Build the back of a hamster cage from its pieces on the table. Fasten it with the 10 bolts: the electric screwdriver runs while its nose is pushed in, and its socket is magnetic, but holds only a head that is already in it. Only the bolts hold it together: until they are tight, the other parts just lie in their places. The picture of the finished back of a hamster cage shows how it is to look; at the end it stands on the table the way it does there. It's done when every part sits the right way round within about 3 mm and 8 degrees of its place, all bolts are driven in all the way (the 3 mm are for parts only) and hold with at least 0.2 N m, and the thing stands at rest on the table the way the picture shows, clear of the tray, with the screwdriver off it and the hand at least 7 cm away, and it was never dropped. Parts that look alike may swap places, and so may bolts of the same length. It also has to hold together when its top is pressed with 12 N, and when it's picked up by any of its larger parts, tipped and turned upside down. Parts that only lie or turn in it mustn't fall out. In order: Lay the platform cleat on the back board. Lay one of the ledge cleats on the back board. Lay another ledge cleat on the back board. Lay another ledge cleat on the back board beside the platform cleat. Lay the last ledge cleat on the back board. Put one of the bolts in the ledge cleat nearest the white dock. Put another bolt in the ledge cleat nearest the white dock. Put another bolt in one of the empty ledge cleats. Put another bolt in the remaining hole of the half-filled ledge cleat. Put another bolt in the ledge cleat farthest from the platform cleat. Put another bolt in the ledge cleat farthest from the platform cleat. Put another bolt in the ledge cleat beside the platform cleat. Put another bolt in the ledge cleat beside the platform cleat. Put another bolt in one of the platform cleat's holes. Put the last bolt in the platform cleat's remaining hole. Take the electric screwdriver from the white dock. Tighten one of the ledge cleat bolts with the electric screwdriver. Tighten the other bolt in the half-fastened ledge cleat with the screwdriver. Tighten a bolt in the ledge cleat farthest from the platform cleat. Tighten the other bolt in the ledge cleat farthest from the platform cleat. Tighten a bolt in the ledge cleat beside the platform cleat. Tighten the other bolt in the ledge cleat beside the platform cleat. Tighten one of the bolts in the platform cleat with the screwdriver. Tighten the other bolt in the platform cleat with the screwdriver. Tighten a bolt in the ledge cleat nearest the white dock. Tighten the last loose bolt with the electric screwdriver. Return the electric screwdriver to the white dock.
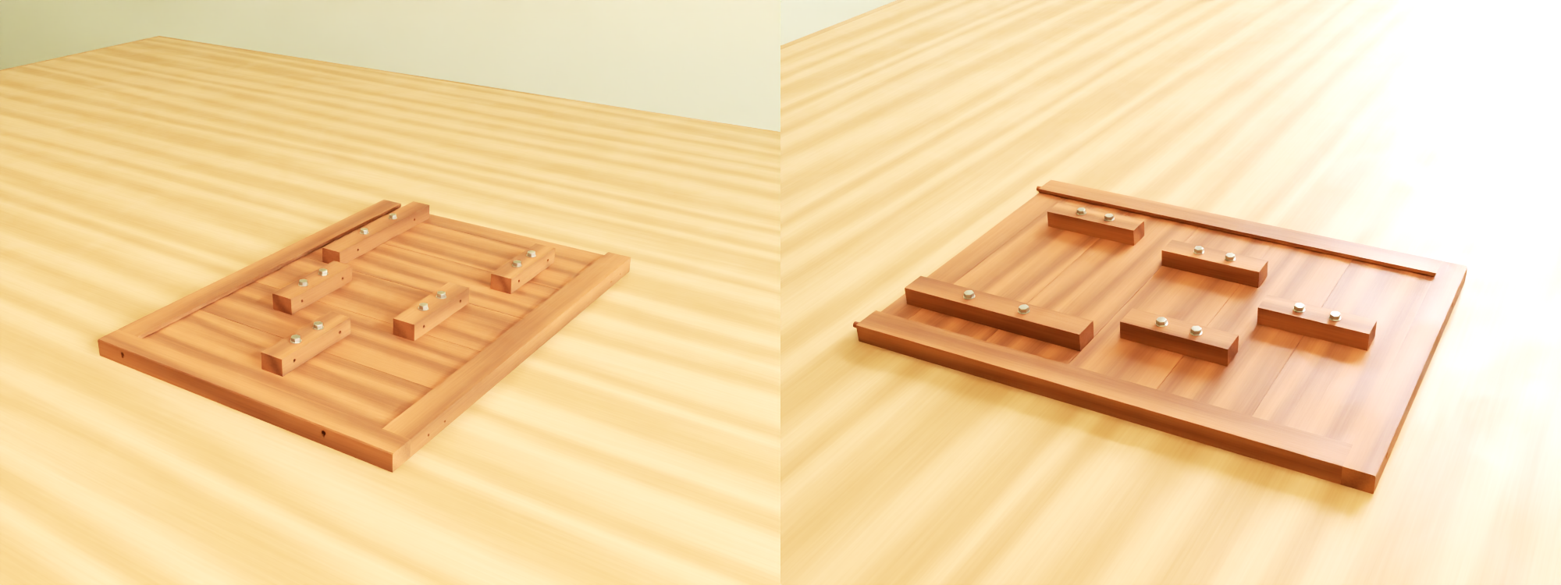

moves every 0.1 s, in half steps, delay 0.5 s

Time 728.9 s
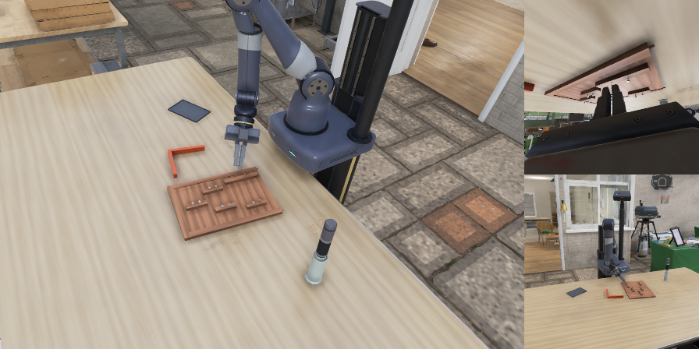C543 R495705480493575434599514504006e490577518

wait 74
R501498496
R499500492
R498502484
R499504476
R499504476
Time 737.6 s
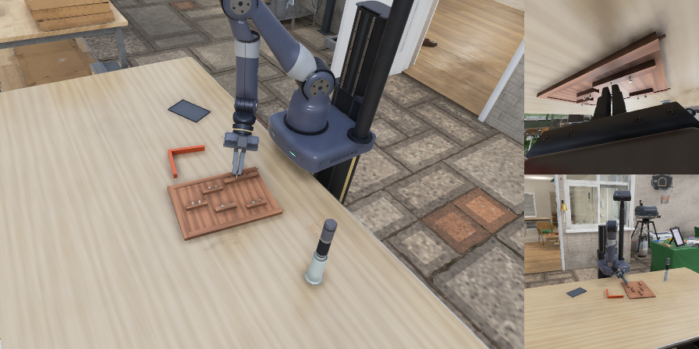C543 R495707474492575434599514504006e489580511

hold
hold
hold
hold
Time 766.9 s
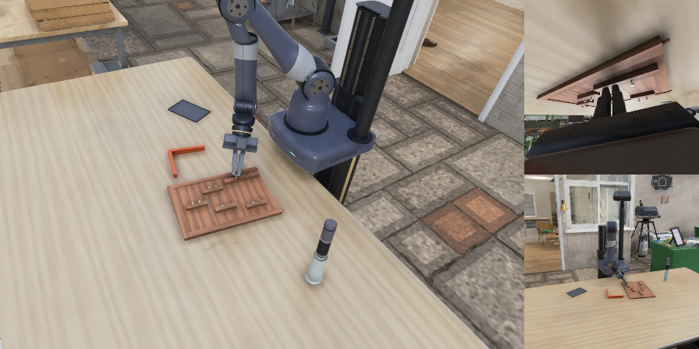C543 R494709474492575434599514504006e487581510

hold
hold
hold
hold
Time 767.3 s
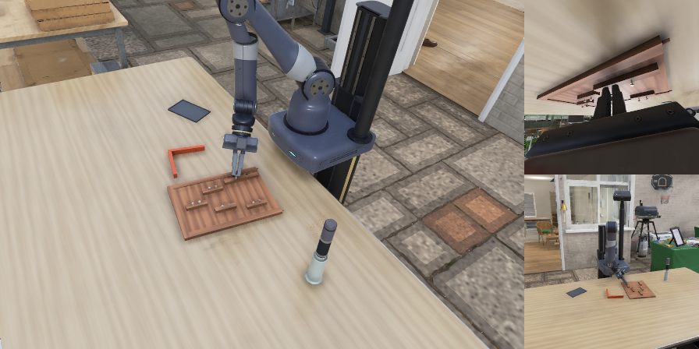C543 R494709474492575434599514504006e487581510

hold
hold
hold
hold
hold
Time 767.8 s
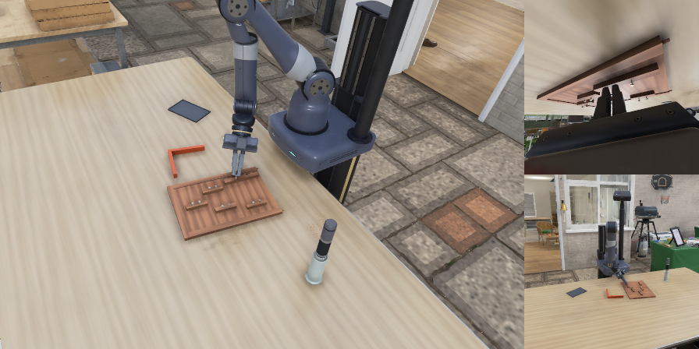C543 R494709474492575434599514504006e487581510

hold
hold
hold
hold
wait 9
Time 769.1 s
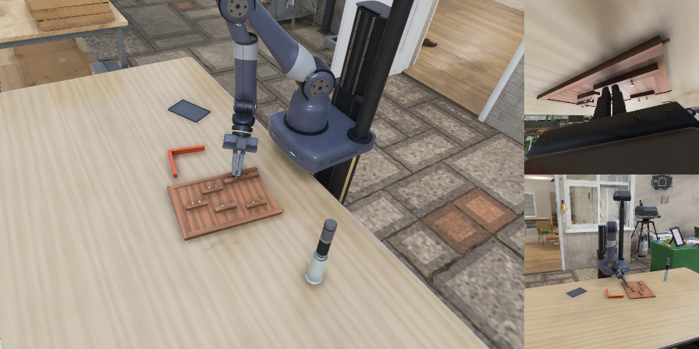C543 R494709474492575434599514504006e487581510

hold
hold
hold
hold
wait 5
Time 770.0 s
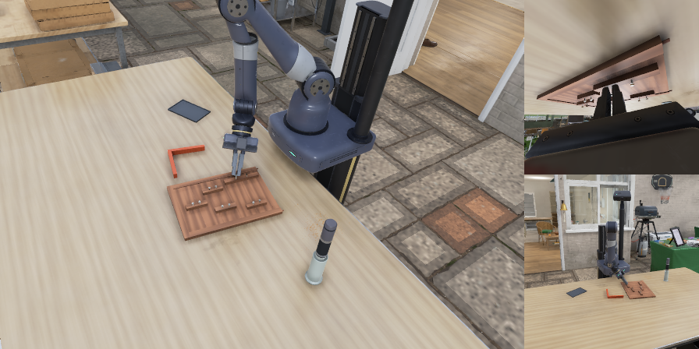C543 R494709474492575434599514504006e487581510

hold
hold
hold
hold
hold
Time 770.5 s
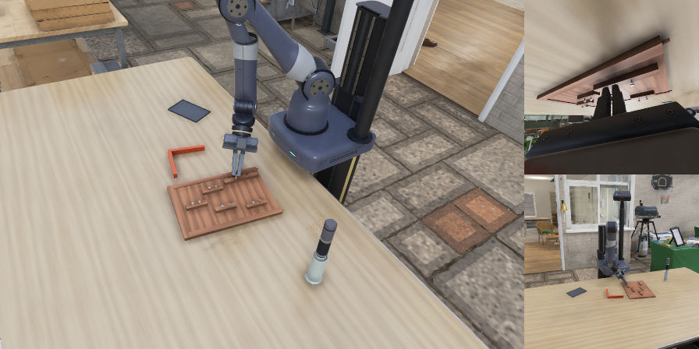C543 R494709474492575434599514504006e487581510

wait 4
R502500500500500500515
R502500500500500500507
hold
R500498502
hold
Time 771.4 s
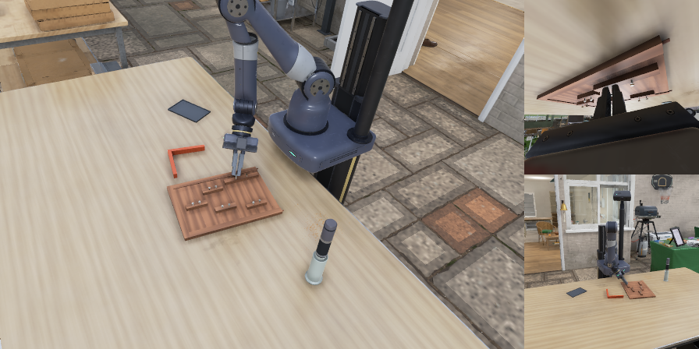C543 R494709474492575434599514504006e487581510

hold
hold
hold
hold
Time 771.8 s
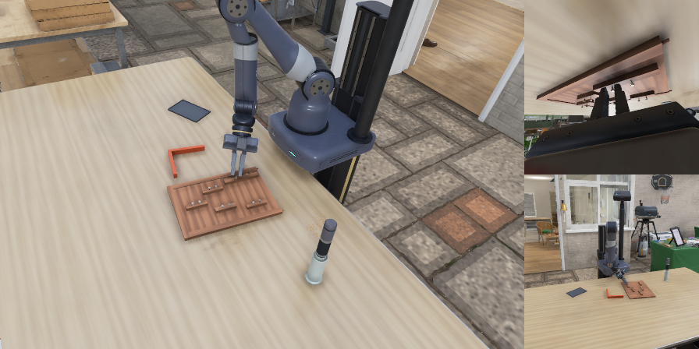C543 R494709474492575434599514504013e487581510

hold
hold
hold
hold
